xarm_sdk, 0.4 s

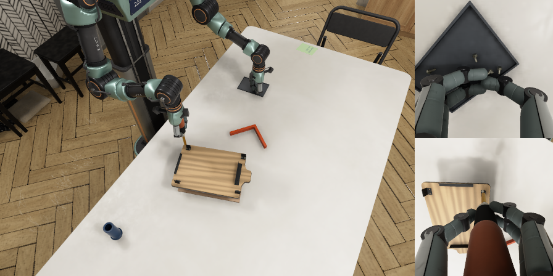R 387 -270 234, 0 6 -100, -40 91 6, 18, tips 0 -18 145, 12 16 146, -12 18 146. L 477 253 12, 0 0 -100, 75 -66 0, 0, tips 0 5 128, 12 -4 130, -12 -3 130. Base. Camera 828 -720 1088, -32 45 -83, 86 52 -5
right.set_servo_cartesian([386.9, -269.6, 233.5, 176.8, 1.3, -156.2])
right.set_gripper_position(123)
right.move_thumb(0.0, -18.4, 144.7)
right.move_index(11.5, 16.1, 145.7)
right.move_middle(-11.5, 18.0, 146.0)
left.set_servo_cartesian([476.5, 253.1, 11.9, 179.8, -0.1, 48.4])
left.set_gripper_position(0)
left.move_thumb(0.0, 5.0, 128.1)
left.move_index(11.5, -3.6, 130.1)
left.move_middle(-11.5, -3.3, 130.2)
base.move(0.0, 0.0, 0.0)

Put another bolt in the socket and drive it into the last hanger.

right.set_servo_cartesian([386.5, -269.5, 234.4, 176.8, 1.3, -156.2])
right.set_gripper_position(24)
right.move_thumb(0.0, 12.6, 128.7)
right.move_index(11.5, -5.5, 136.1)
right.move_middle(-11.5, -9.9, 132.0)
left.set_servo_cartesian([476.0, 252.8, 36.8, 179.8, -0.1, 48.4])
left.set_gripper_position(2)
left.move_thumb(0.0, 3.9, 127.6)
left.move_index(11.5, -2.7, 129.6)
left.move_middle(-11.5, -2.0, 129.6)
base.move(-0.1, 0.0, 0.0)
